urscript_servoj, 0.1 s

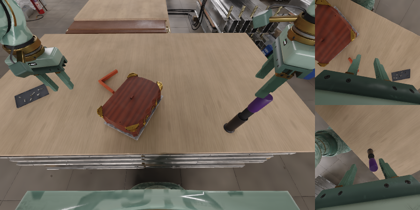R joints 119 64 -88 124 151 -127 41, 400 -279 287, 0 -2 -100, 91 -42 1, 66. L joints 78 62 -53 115 142 -141 -66, 450 319 221, 0 0 -100, -18 98 0, 39. Torso joints 264. Base. Head 0 56. Camera 168 0 526, 56 0 -83, 0 -100 0
servoj([2.0781, 1.1200, -1.5373, 2.1664, 2.6420, -2.2098, 0.7155]) # right
rq_move(103) # right
servoj([1.3655, 1.0794, -0.9245, 1.9990, 2.4775, -2.4603, -1.1537]) # left
rq_move(165) # left
set_torso([0.264])
set_base([0.000, 0.000, 0.0000])
set_head([0.0007, 0.9780])

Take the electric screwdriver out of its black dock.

servoj([2.1055, 1.2135, -1.5487, 2.1411, 2.6749, -2.2601, 0.7046]) # right
servoj([1.3666, 1.0790, -0.9259, 1.9989, 2.4777, -2.4614, -1.1526]) # left
set_base([0.000, 0.000, -0.0001])
set_head([0.0025, 0.9765])
